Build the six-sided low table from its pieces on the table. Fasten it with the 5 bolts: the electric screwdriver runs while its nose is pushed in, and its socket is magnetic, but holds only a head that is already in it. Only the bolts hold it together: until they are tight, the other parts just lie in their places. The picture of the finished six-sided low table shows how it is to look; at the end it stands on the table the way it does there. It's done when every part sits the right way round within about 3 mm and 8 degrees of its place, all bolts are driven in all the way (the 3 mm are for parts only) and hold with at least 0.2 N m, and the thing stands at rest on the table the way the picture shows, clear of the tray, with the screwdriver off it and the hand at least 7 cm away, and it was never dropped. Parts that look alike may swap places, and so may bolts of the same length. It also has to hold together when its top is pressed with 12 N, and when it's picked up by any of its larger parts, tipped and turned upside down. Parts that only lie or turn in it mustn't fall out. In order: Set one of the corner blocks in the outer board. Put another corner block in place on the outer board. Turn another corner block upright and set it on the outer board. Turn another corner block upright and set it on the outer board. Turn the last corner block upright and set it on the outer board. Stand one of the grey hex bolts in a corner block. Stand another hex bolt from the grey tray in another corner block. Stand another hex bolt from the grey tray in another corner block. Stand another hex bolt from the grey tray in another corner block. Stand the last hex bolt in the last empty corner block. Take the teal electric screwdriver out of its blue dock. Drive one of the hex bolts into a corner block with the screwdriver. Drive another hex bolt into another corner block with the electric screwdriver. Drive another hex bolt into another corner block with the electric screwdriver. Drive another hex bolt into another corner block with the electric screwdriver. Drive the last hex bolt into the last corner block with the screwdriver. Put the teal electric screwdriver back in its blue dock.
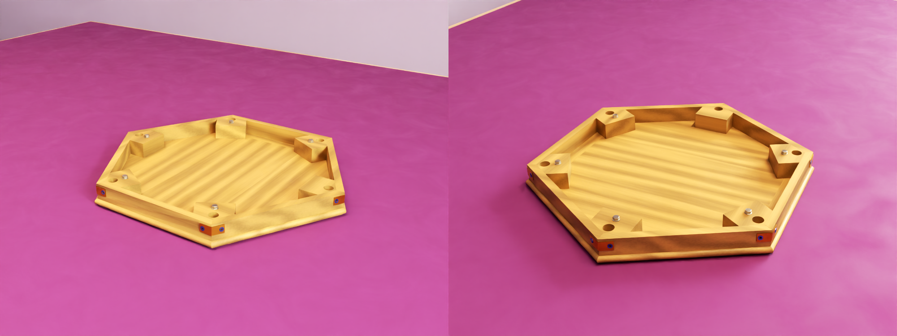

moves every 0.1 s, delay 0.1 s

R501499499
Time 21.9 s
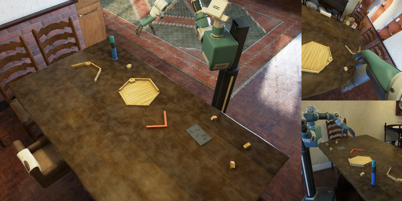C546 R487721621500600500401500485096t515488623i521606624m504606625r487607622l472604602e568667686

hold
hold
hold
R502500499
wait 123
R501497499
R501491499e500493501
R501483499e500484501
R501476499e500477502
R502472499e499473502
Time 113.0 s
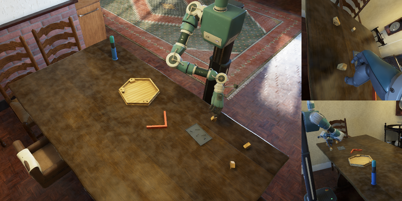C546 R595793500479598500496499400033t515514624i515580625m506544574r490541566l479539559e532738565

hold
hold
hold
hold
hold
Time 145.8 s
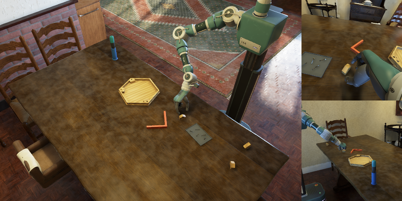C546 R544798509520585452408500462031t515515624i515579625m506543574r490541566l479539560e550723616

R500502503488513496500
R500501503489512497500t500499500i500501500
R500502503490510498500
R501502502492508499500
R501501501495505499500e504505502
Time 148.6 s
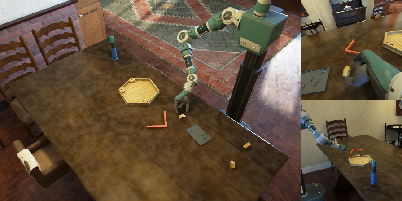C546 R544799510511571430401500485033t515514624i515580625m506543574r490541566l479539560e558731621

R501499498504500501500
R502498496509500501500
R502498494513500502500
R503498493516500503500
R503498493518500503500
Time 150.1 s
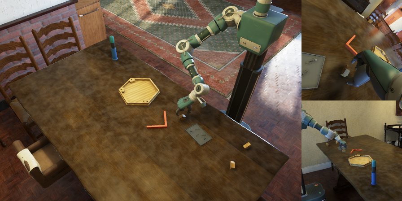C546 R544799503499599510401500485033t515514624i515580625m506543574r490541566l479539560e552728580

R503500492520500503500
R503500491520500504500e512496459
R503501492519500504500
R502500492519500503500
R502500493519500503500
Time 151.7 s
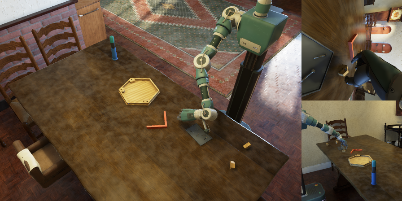C546 R545799497489571570401500484033t515514624i515580625m506543574r490541566l479539560e574726542

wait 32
R500499499499500500500
R496499496495500499500
R491498493491501499500
R487498490488501498500
R485498489485500498500
R485498489483500497500
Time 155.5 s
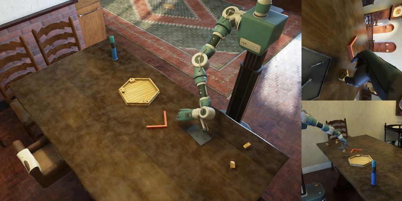C546 R541799494491578562401500485033t515514624i515580625m506543574r490541566l479539560e571725544

R486498492482500497500e480495519
R489498495482500497500
R492498498482500498500
R495499501482500498500
R497499503482500497500
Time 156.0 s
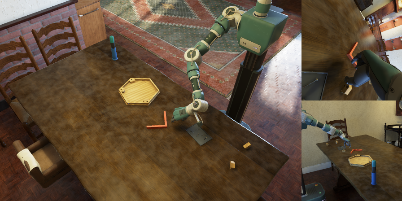C546 R534799489495595531401500485033t515514624i515580625m506543574r490541566l479539560e558724559

R498499504482500497500
R499499505481500497500
R500500507481500497500
R500499508482500497500e490502534
R501500508482501497500
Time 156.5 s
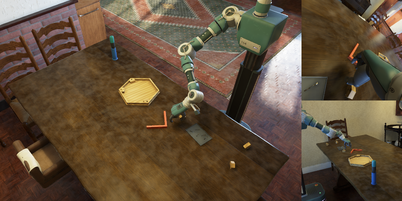C546 R533799490500600497401500485033t515514624i515580625m506543574r490541566l479539560e552726577

R502500509482501497500
R503501510482500497500
R503500511482500498500
R505500514482500498500
R508501518482500497500
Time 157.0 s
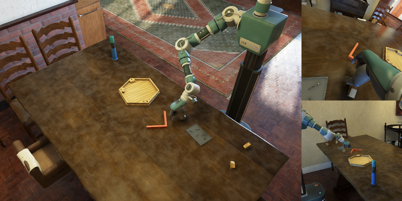C546 R534799494505594465401500486033t515514624i515580625m506543574r490541566l479539560e552729596

R512501522482500497500e505503541
R515502525482500497500
R516502525483500498500
R515502523485500498500
R513501519488500498500
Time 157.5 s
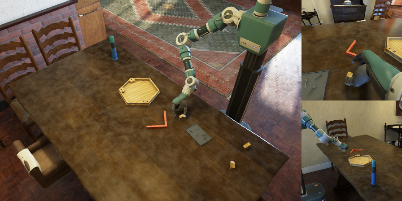C546 R540799504509580440401500485033t515514624i515580625m506543574r490541566l479539560e555731613

R510501514491500498500
R506500507
R502500502
hold
hold
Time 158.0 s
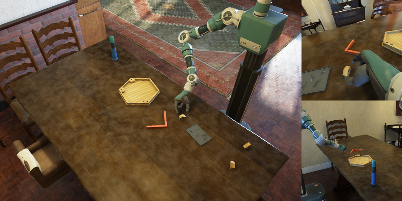C546 R544799510511571430401501485033t515514624i515580625m506543574r490541566l479539560e560733622

hold
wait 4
R501501499
R501507496499500501500e501503495
R501513492
R502514491
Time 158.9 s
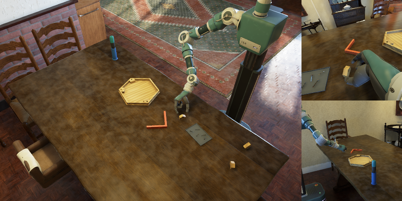C546 R544801509510570430401500485033t515514624i515580625m506543574r490541566l479539560e560734620

R503513492
R502510495
R501507496
R501504498
hold
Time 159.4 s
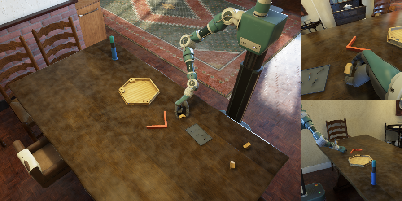C546 R544807505510570430401500485033t515514624i515580625m506543574r490541566l479539560e563738617

hold
Rt500503500i500497500
Rt500505500i500495500
hold
Rt500504500i500495500
Rt500504500i500495500
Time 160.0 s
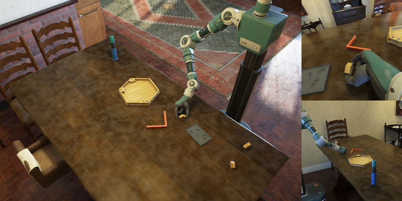C546 R544808505510570430401500485026t515519624i515575625m506543574r490541566l479539560e563738617

hold
Rt500503500i500496500
Rt500502500i500497500
Rt500506499i500493499m500500497r500500498l500501498
Rt501509498i501491498r500500497l501500497
Ri501491498m500500497
Rt501511498i501489498m500500497r500500497l501500497
Ri501490498m500500497r500500497
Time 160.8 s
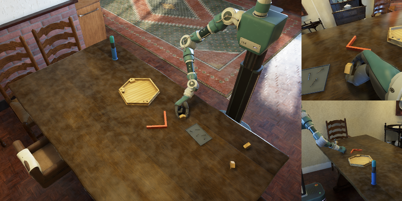C546 R544808505510570430401500485022t515521624i515571625m506543571r490541563l480539556e563738617

Rm500500497l500500498
Rm500500497r500500497l500500498
Rm500500497l500500498
Rm500500497r500501497l500501498
Rm500500497l500501498
Rr500501498
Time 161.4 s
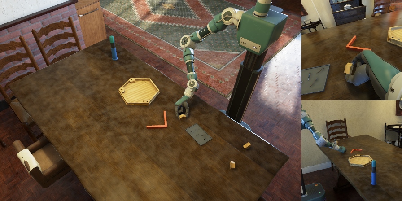C546 R544808505510570430401500485022t515521624i515571625m506543565r490541558l479540553e563738617

R501499500m500501498r500501498l500501499
R501497499501499501500
R501494499503498503500m500501499r499501499l500501499
R501494499506497505500m500501499r499501499
R501495500510496506500
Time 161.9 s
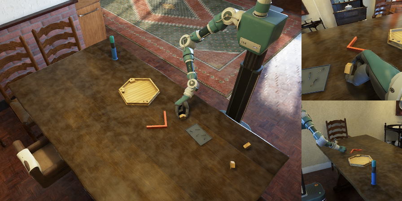C546 R544806505509574433402497483022t515521624i515571625m506545563r490542556l478541551e561737616

R501495499512494507500t500510498
R501495498513493509500r500501500e485488489
R501495498514492510500
R501495497514492510500
R502496497514493509500
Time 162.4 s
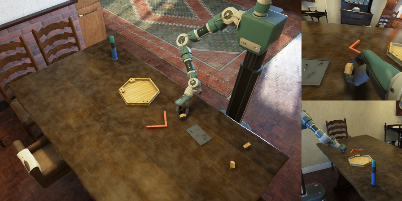C546 R544804505504588453406487469022t515521624i515571625m506545562r490543556l478541551e555732610

R502497497515493509500
R502497497515493510500
R502498497514493510500
R503498498514493509500e494493483
R503498497514493509500
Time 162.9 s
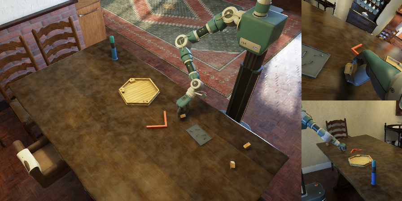C546 R544804505493597475413482455022t515521624i515571625m506545562r490543556l478541551e552730604

R502498497514492510500
R503499497515492510500
R503500498515493510500
R503500497514493510500
R502501498514493509500e499497480
